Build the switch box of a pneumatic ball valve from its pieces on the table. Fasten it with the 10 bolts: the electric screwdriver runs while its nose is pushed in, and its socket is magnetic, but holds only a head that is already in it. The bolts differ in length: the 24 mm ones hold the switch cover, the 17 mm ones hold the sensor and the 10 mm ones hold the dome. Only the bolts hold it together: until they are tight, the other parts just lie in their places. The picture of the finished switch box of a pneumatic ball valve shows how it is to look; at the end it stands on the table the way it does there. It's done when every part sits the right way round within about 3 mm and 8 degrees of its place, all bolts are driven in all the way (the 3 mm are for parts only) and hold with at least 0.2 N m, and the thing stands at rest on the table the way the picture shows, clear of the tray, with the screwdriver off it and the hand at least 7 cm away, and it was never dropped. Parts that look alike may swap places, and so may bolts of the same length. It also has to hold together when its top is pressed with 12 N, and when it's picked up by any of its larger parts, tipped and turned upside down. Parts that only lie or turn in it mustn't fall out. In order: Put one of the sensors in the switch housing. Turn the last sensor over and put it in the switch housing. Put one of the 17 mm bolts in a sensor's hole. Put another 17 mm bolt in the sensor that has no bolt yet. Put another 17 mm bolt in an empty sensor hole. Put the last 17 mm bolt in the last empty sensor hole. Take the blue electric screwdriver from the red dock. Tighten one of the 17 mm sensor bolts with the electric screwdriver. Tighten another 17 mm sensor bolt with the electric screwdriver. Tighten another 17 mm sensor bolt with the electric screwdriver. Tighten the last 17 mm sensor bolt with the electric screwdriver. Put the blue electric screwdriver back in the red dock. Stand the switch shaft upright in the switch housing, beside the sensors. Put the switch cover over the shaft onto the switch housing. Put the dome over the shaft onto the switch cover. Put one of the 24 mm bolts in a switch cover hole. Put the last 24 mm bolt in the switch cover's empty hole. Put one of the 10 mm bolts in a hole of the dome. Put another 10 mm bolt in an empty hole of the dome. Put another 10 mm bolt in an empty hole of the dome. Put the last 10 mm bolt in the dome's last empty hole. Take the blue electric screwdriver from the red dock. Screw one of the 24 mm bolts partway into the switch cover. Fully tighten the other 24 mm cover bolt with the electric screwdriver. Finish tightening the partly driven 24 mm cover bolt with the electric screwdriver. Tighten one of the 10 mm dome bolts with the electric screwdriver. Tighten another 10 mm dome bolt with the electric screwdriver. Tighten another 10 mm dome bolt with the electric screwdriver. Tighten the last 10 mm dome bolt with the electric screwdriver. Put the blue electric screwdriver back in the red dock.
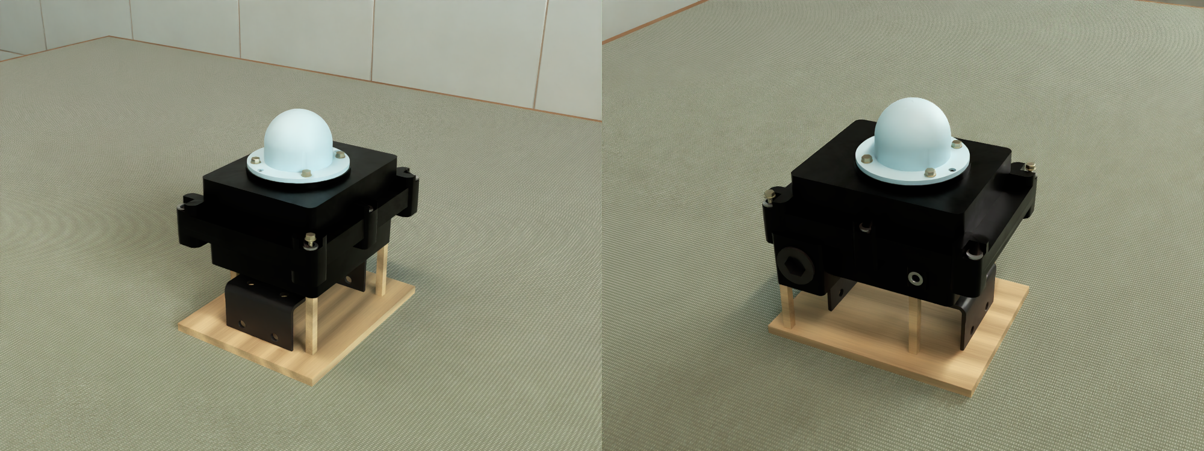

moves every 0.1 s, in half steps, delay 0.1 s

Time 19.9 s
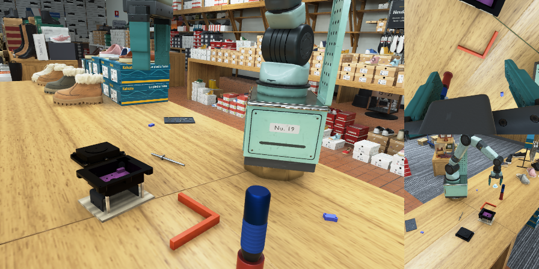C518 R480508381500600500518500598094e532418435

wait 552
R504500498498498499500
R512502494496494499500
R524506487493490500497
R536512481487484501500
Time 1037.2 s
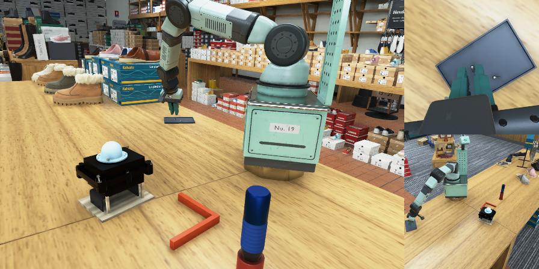C518 R471584587510591541597500478012e486473509

R504520518
R504518515
R505518511
R501512506
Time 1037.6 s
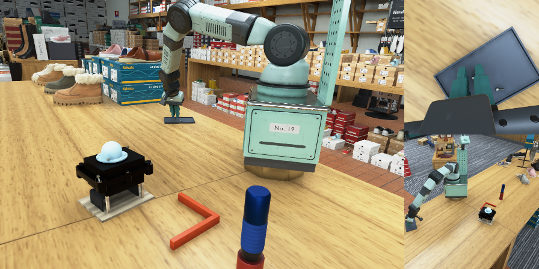C518 R472588591510591541598499478012e487477513

R500510503
R499508502
R500506500
hold
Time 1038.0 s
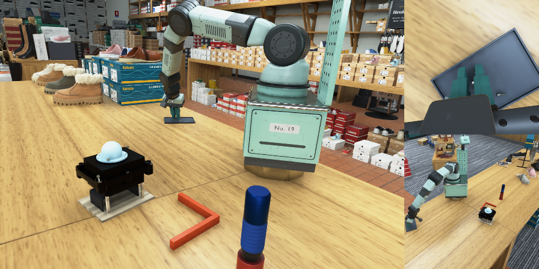C518 R472590591509591541598500479012e487479514

R500502500
R500502500500500500497
hold
hold
hold
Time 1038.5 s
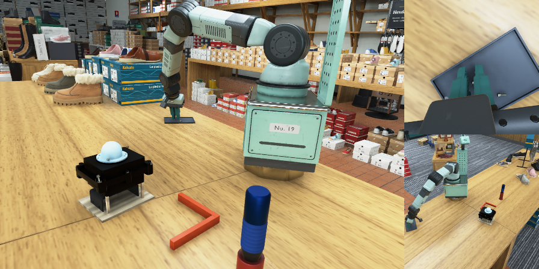C518 R472590591509591541598500479011e487479514

R502502501500500500497
hold
hold
R500500500
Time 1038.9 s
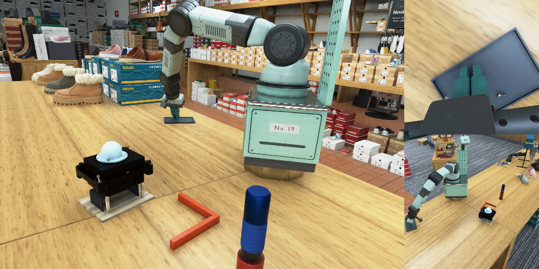C518 R472590591509591541598500479006e487479514

R500496500
R500490500500504500500
R501486498500508500500
R499486494500514500500
R499490492500520500500
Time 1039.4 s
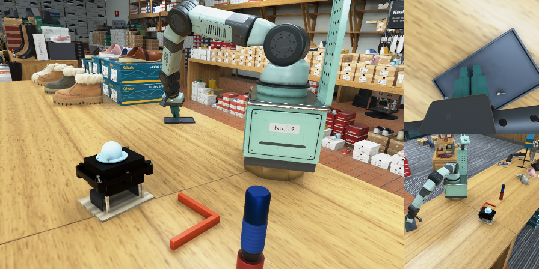C518 R472589591510591541597500476006e486478513

R497494490501526498500
R498496489501532498500
R496498488500534500500
R498500489500534500500
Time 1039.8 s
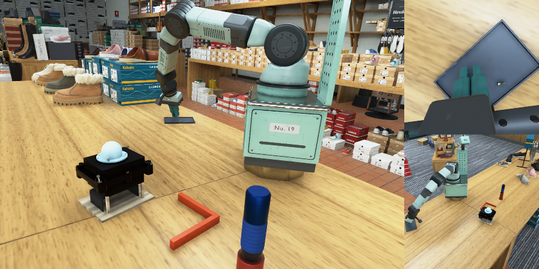C518 R472587590517590539592499462006e484481509

R498500486500534500500
R498500486500534500500
R498502489500532500500
R498506489500526500500
